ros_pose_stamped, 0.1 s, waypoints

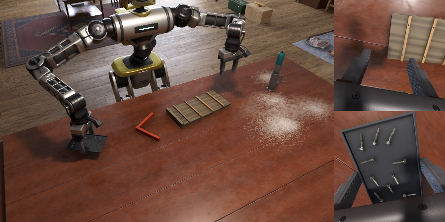R 395 -406 54, 0 0 -100, 82 -57 0, 96. L 360 319 182, 0 0 -100, 0 -100 0, 60. Base. Camera 1241 -427 880, -69 32 -65, 43 90 -1
right_pose: {position: {x: 0.3953, y: -0.4059, z: 0.0535}, orientation: {x: -0.885, y: -0.466, z: 0.000, w: 0.002}}
right_gripper: {position: 0.0958}
left_pose: {position: {x: 0.3601, y: 0.3193, z: 0.1820}, orientation: {x: -1.000, y: 0.000, z: 0.001, w: 0.002}}
left_gripper: {position: 0.0601}
base: {forward: 0.0000, left: 0.0000, turn_left: 0.000}

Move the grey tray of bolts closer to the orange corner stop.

right_pose: {position: {x: 0.3793, y: -0.3832, z: 0.0566}, orientation: {x: -0.821, y: -0.571, z: 0.000, w: 0.001}}
right_gripper: {position: 0.0858}
left_pose: {position: {x: 0.3598, y: 0.3192, z: 0.1816}, orientation: {x: -1.000, y: 0.007, z: 0.001, w: 0.001}}
base: {forward: 0.0001, left: 0.0000, turn_left: 0.001}
